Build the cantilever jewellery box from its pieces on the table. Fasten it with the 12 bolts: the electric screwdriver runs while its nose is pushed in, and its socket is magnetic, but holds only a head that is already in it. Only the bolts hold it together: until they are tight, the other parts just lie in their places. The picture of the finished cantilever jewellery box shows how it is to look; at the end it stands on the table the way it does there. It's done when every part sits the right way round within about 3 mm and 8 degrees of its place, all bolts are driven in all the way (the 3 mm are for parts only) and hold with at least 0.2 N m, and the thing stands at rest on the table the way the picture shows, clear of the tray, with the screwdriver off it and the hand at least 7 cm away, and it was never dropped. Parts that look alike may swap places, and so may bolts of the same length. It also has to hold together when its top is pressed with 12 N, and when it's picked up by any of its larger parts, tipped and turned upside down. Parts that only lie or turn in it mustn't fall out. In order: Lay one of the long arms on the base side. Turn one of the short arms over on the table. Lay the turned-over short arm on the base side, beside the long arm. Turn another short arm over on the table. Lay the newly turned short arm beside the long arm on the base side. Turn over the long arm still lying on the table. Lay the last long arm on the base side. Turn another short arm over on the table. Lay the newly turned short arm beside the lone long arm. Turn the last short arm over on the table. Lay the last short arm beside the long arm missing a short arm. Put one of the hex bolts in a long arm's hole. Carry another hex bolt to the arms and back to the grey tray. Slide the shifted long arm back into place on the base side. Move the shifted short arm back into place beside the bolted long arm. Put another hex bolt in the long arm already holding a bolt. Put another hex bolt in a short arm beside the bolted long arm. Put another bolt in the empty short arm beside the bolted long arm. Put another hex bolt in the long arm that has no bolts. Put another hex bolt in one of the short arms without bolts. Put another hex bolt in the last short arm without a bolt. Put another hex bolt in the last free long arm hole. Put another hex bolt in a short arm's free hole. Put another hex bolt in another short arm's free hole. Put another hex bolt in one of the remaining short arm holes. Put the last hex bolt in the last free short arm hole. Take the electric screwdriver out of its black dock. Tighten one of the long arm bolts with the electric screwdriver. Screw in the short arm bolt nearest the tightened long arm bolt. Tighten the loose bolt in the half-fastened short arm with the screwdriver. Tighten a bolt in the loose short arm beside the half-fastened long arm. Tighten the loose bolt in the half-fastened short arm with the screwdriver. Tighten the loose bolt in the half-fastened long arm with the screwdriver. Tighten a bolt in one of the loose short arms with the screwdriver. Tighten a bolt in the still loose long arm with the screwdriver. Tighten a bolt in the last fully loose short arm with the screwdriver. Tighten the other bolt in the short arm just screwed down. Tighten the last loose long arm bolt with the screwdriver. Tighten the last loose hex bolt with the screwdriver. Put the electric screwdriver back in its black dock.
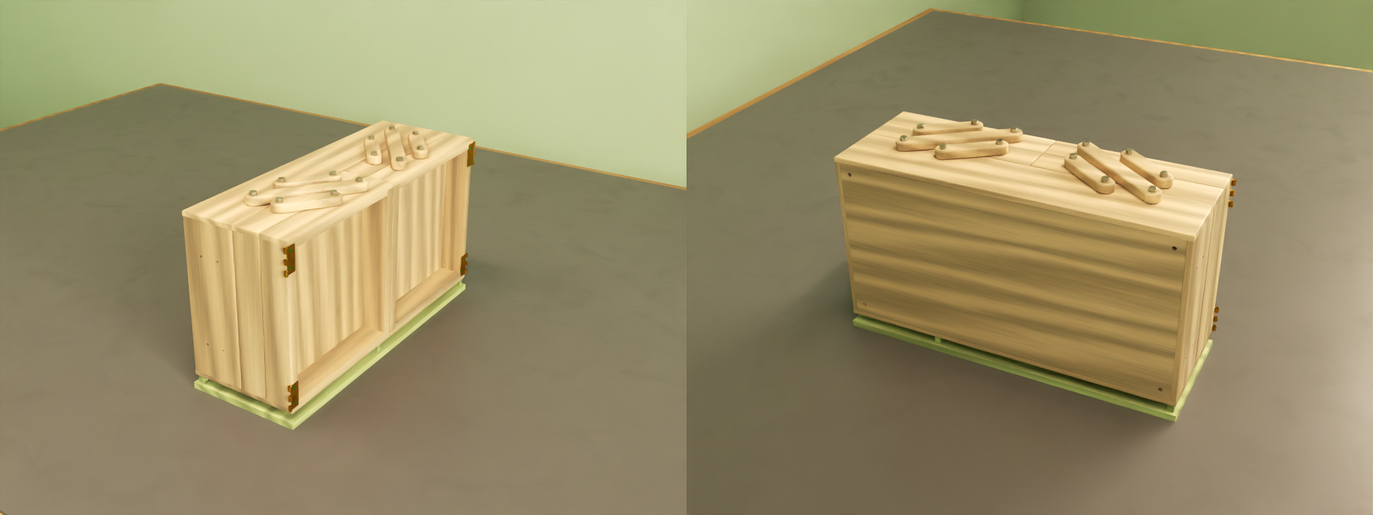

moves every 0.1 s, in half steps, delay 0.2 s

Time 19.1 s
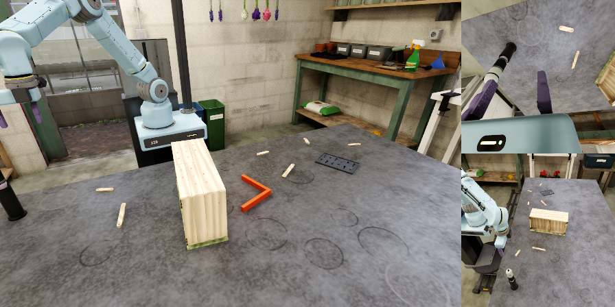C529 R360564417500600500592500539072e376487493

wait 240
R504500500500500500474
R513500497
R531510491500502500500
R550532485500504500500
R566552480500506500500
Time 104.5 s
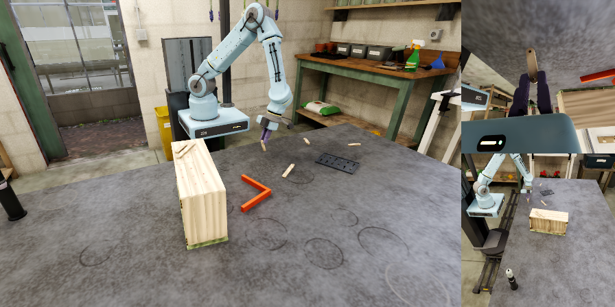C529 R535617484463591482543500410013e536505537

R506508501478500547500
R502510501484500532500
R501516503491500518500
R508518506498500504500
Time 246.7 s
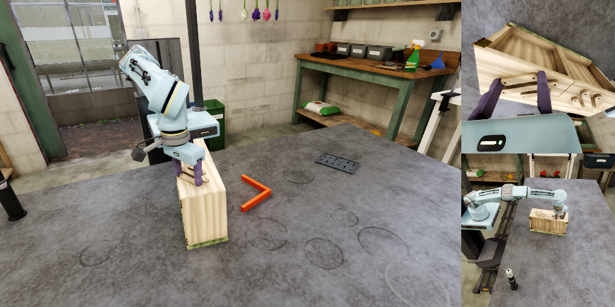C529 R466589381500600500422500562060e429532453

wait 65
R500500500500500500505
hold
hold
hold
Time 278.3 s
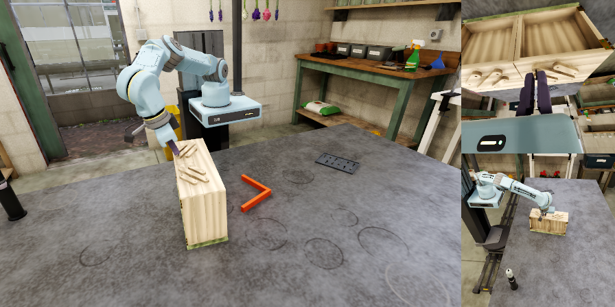C529 R460585405530595512463500593006e445527480

hold
R499504502
hold
R500502500
hold
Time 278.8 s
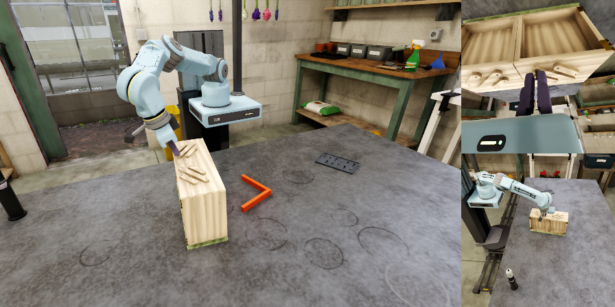C529 R460586405530595512463500593006e444527480

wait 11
R500502500
R499502497504500497500
R499504497506500496500
R501506498505500498500
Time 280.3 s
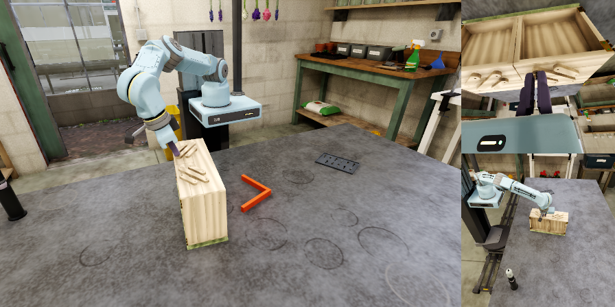C529 R459586405531594513463500593006e445528480

R500506500
R500508500
R500508500500502500500
R500506500500514500500
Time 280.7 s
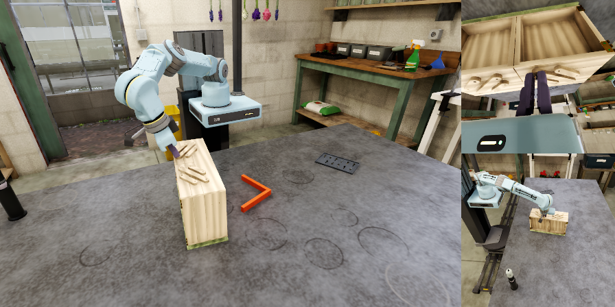C529 R459587405532594515463498593006e446531478

R499506502502528501500
R501506503502534501500e468482519
R501504503500536500500
R503504504500536500500
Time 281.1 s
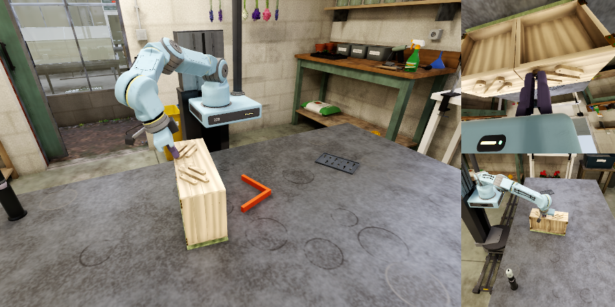C529 R460587405534594508482498598006e442528481

R504504502502534501500
R502504501502536501500
R502504501500536500500
R502504501500536500500
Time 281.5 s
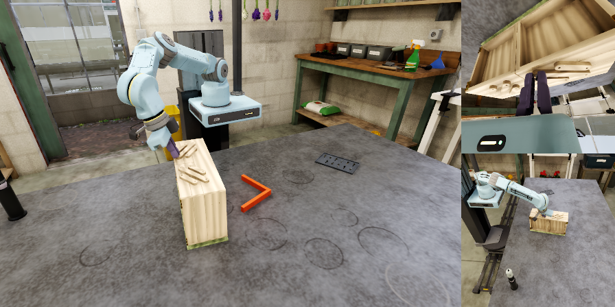C529 R460587405535594500506498600006e437523485

R501504503500536500500
R501504503500534500500
R504504502502534501500
R502502501502536501500
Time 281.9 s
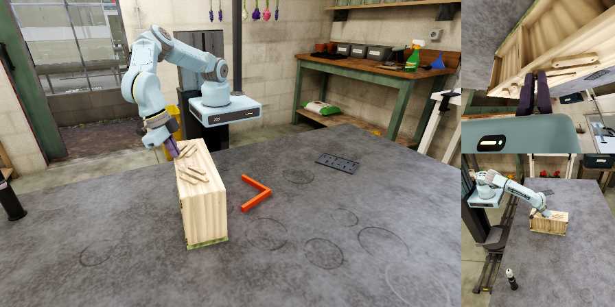C529 R460587405534594490534498594006e434518488

R502504501500536500500
R502502501500536500500
R502502501502536501500
R502502501502534501500e504482509
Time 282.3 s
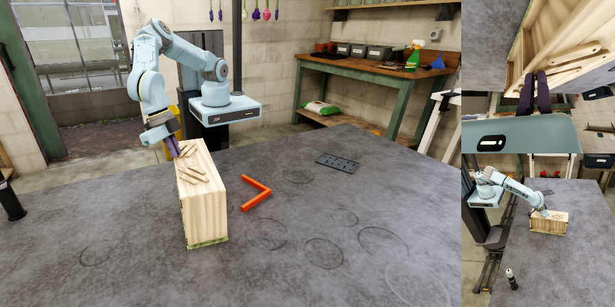C529 R460587406531593482556498583006e434513491

R502502501500534500500
R502502501500536500500
R503502499502536501500
R503504499502536501500
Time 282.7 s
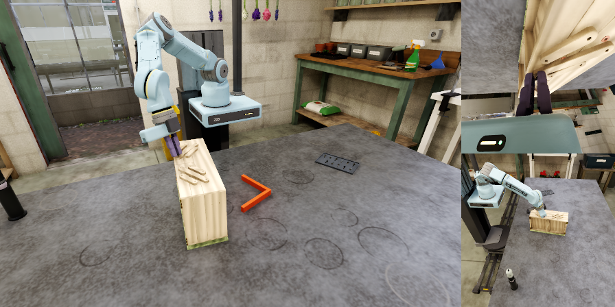C529 R461587406524594474578498563006e436508493

R503504499500534500500
R503504499500522500500
hold
hold
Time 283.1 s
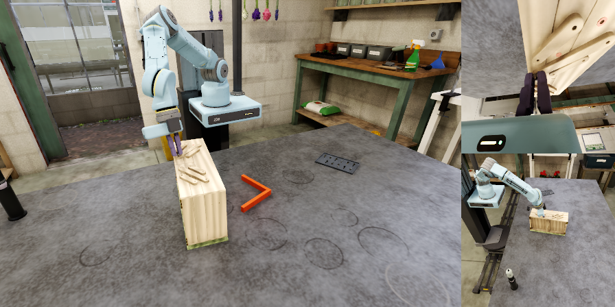C529 R461587406518594470589497546006e441504493

hold
hold
hold
hold
hold
hold
hold
hold
hold
hold
R501502498
R501500498
hold
hold
hold
hold
hold
hold
hold
hold
hold
hold
hold
hold
R501498498
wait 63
R501498498500500500504
hold
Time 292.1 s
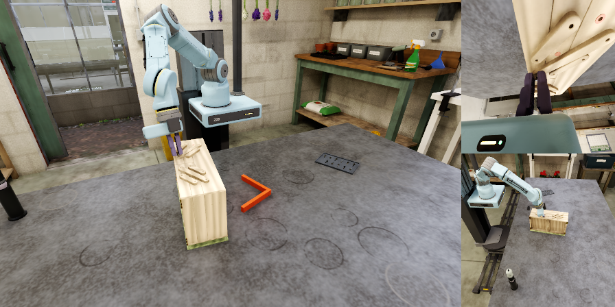C529 R461587406518594471589497546006e441504493

hold
hold
hold
R502488501
R504476502
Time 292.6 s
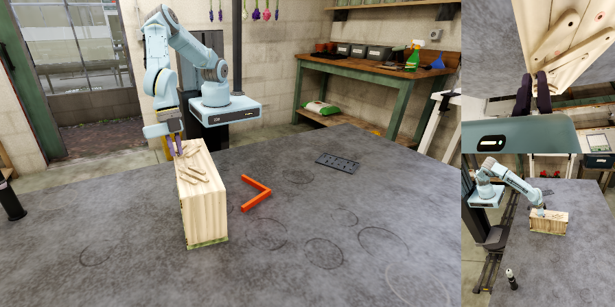C529 R461587406518594471589497546010e441504493

R512466506502496501500
R524468510504490502500
R546478519508482506500
R564490528515474510500
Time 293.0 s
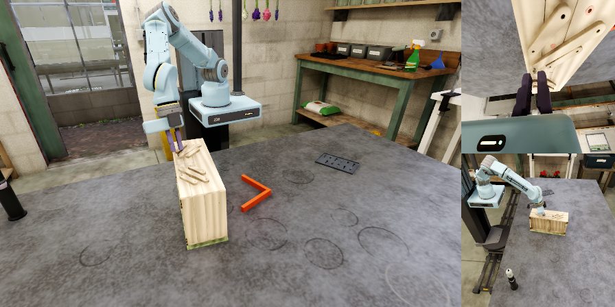C529 R464581407519594472587497549010e443500495

R581494535518466514500
R589496537519462516500
R593494541518460518500
R593496541518460518500e561494486
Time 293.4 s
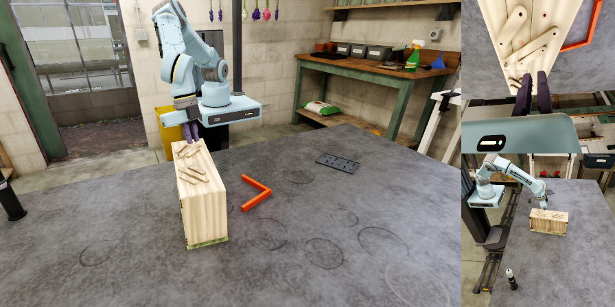C529 R480579414514598488573498568010e454497493

R593494543515460519500
R591494542514462521500
R591492542513462522500
R592492540510460523500
